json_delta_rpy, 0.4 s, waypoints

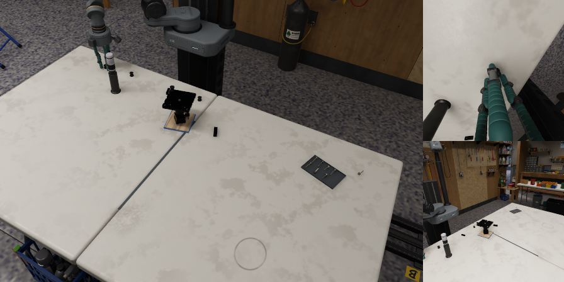R 345 -310 19, 0 0 -100, -50 -87 0, 34. Base. Camera 1535 865 1098, -64 -30 -71, -46 89 4

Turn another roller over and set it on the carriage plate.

{"arm": {"position": {"x": 0.0, "y": 0.6, "z": -1.0}, "rotation": {"roll": -0.2, "pitch": 0.1, "yaw": -0.2}, "grip": 0.00}, "base": {"forward": 0.0, "left": 0.2, "turn_left": 0.0}}
